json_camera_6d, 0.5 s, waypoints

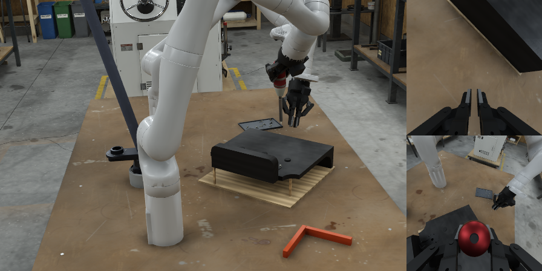R 230 -183 1685, -16 38 91, 90 -33 29, 37. L 325 -55 2028, -16 99 -6, -97 -16 -18, 10. Camera 814, -4 -92 -38
{"right": {"position": [0.230, -0.183, 1.685], "rotation": [-0.408, -0.865, 0.292, 0.900, -0.327, 0.290], "gripper": 0.037}, "left": {"position": [0.325, -0.055, 2.028], "rotation": [0.191, -0.029, -0.981, -0.969, -0.165, -0.184], "gripper": 0.010}}

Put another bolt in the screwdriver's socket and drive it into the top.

{"right": {"position": [0.189, -0.140, 1.595], "rotation": [-0.448, -0.803, 0.394, 0.858, -0.262, 0.441], "gripper": 0.027}, "left": {"position": [0.315, -0.063, 2.049], "rotation": [0.520, 0.066, -0.851, -0.838, -0.152, -0.524], "gripper": 0.010}}
